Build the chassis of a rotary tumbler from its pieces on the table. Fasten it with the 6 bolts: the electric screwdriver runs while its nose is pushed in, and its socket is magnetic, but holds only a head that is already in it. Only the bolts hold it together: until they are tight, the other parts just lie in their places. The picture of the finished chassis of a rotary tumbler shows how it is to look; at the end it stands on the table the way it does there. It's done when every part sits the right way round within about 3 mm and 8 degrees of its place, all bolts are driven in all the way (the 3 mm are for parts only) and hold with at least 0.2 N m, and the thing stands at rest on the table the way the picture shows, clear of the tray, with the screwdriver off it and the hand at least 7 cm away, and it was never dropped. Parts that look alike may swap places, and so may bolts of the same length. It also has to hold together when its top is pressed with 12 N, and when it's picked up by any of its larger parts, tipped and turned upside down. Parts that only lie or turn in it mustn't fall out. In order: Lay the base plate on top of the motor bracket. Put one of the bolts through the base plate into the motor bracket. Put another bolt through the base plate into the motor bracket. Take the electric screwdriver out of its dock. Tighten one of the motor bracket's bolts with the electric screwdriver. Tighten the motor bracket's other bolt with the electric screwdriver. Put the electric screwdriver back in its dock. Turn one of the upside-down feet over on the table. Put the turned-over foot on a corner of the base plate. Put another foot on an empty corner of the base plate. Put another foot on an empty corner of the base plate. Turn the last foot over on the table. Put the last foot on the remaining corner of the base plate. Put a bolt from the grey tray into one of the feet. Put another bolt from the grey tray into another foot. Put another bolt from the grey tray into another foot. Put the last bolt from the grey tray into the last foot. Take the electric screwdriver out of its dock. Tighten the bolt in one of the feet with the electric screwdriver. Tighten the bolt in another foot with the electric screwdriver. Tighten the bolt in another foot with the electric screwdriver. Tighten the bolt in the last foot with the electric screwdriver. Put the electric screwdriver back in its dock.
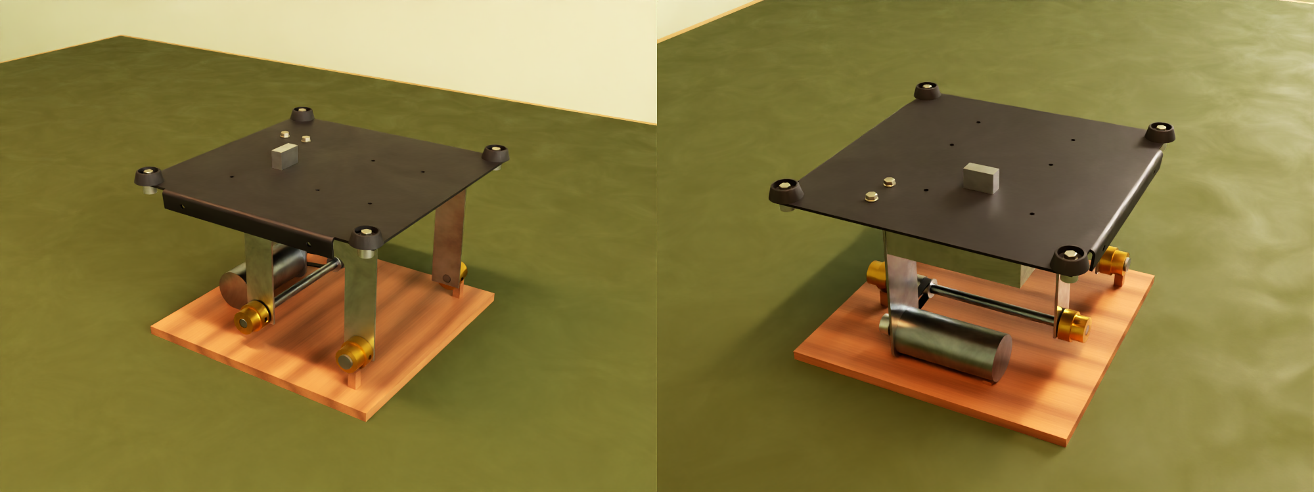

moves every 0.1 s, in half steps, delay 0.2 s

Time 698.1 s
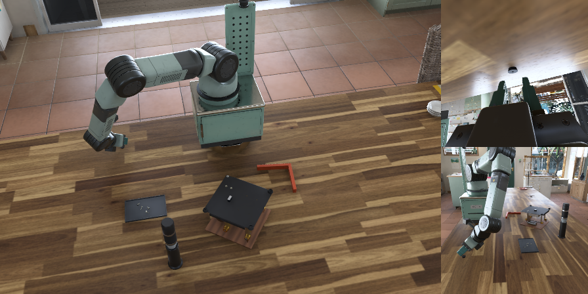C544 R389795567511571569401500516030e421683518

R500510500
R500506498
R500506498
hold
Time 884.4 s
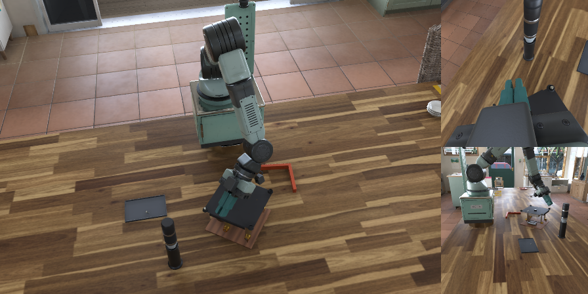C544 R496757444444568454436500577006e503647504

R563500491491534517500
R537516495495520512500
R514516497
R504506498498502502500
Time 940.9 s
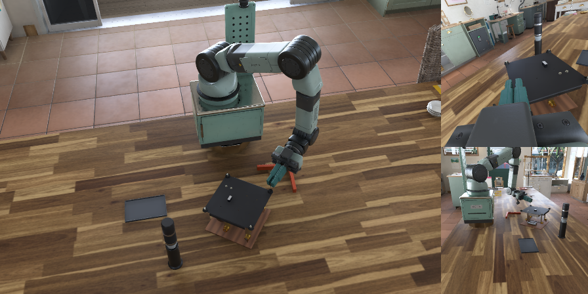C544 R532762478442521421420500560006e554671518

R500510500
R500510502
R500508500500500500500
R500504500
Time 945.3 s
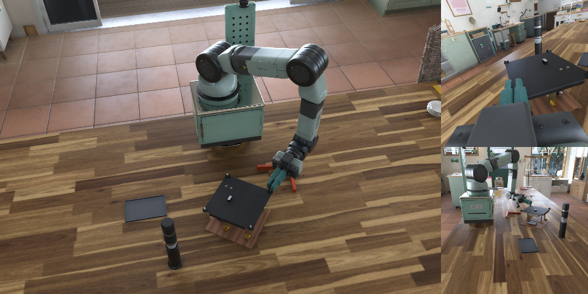C544 R532767478441515421420500560006e560677521

R502502498
R502502500
hold
hold
R500502502
R498502502
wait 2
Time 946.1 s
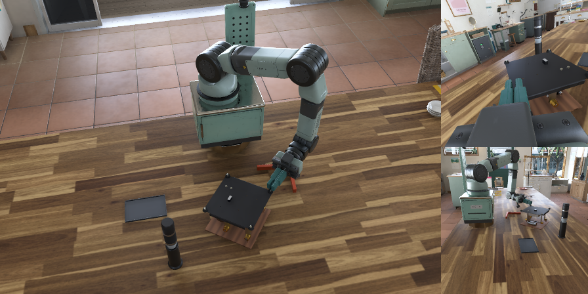C544 R533767478441515421420500560006e560677521

R498502500
R498502498
R500502498
hold
R502502500
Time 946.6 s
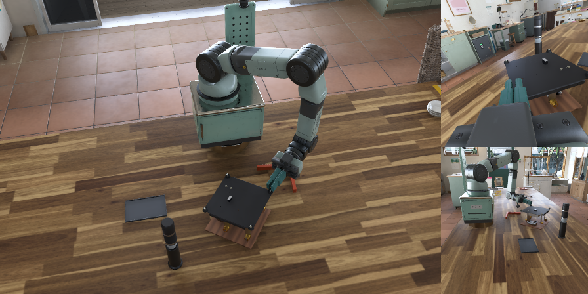C544 R532767478441516421420500560006e559677521

R502502502
R500502502
hold
hold
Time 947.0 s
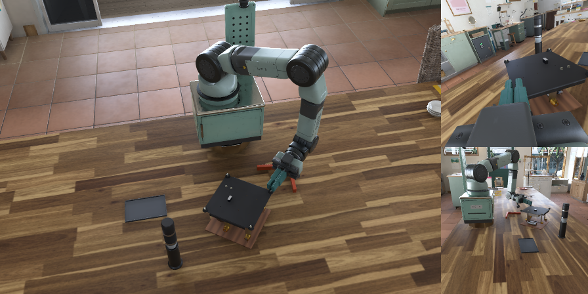C544 R533767478441516421420500560006e560677521

hold
hold
Re522498530
hold
hold
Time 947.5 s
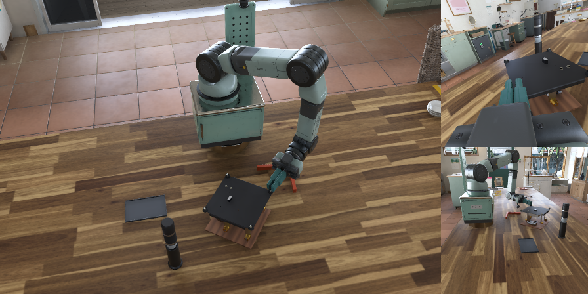C544 R532767478441515421420500560006e561677523

hold
hold
R502500502
hold
hold
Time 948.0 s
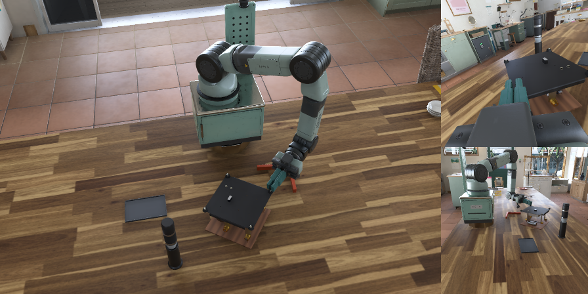C544 R533767478441516421420500560006e562677525

R500502500500500500517
hold
hold
hold
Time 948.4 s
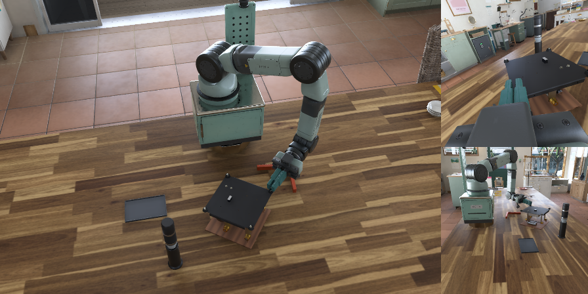C544 R533768478441516421420500560007e562677525

hold
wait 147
R500496500
R500480500
R496462496500500500533
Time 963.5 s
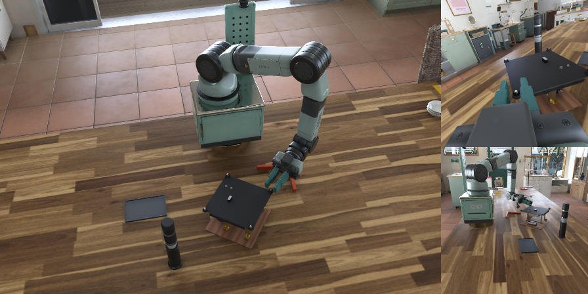C544 R533767478441516421420500560023e562677525

R480450474504496496500
R460448451508490495500
R443454435513486493500
R436462428515484491500
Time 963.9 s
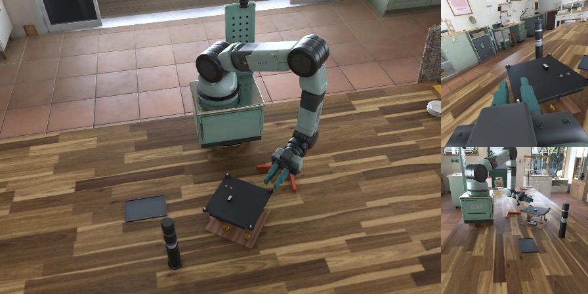C544 R530759474443518420418500558040e555665524

R432466426517484489500
R430470426519484490500
R427474432523482488500
R427476438527482486500
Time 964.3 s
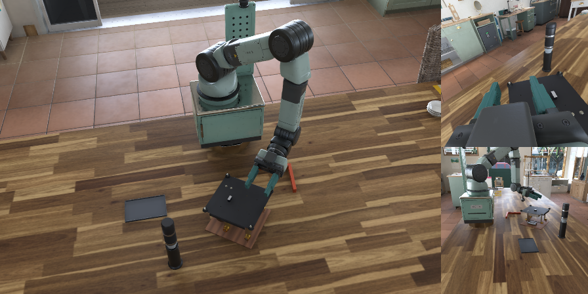C544 R516751458455531417412500548056e538650519

R423476441533484485500
R420478447540484483500
R416478451546484484500
R411478458549484484500
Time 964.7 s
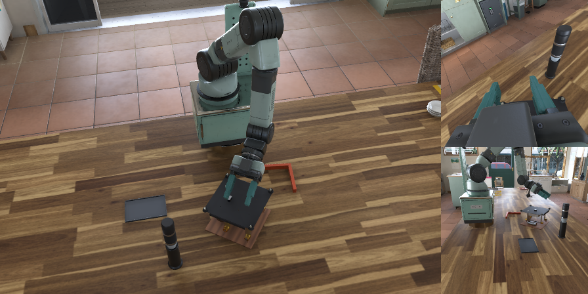C544 R499746445469554422407500537056e514636519

R414480467553486484500
R414482471555486485500
R416482475557484485500
R407482478561486485500
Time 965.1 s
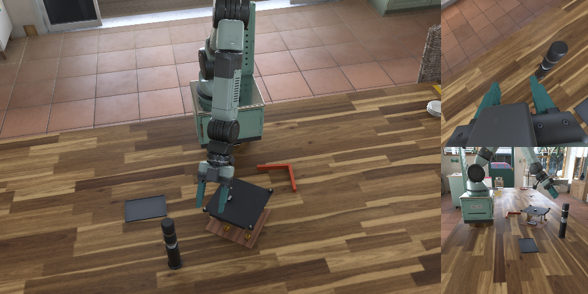C544 R480741436484582445403499526056e501632520

R411488481561488487500
R417496483555488491500
R445512489537492495500
R470522494522496496500
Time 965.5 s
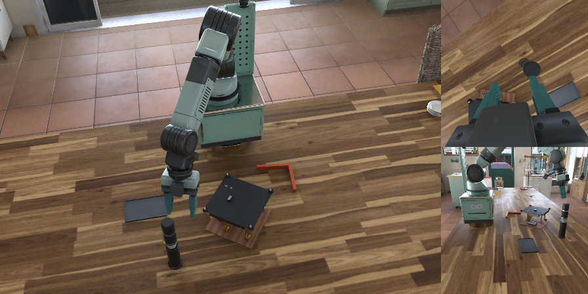C544 R460738431497599485401500516056e490646505

R492518497
hold
hold
hold
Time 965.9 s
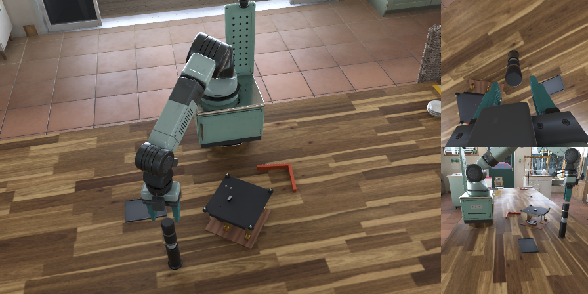C544 R454741430500600499401500512056e486653499

hold
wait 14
R500512498500498500500
R500528498
R500550498
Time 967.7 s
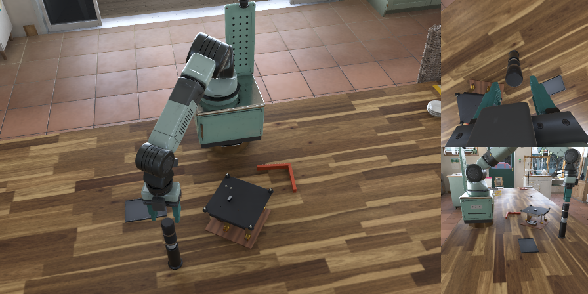C544 R454742430500600499401500512056e486653499

R500570498502500500500
R500576498
R502570500
R500552500
